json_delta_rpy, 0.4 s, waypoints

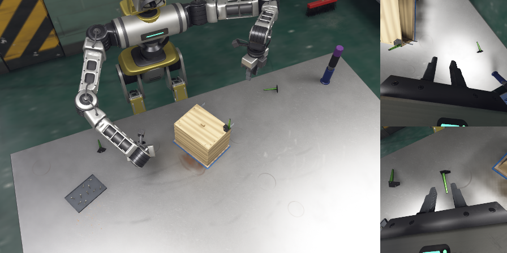R 426 -199 826, -64 10 -77, 16 99 -1, 34. L 400 310 1057, 0 1 -100, -43 90 0, 30. Base. Camera 1249 -285 2148, -53 20 -82, 37 93 -1

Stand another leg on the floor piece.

{"right": {"position": {"x": -26.9, "y": 6.6, "z": -50.1}, "rotation": {"roll": 0.0, "pitch": 0.1, "yaw": 0.5}}, "left": {"rotation": {"roll": 0.0, "pitch": -0.1, "yaw": 0.0}}, "base": {"forward": 0.1, "left": -0.1, "turn_left": 0.0}}
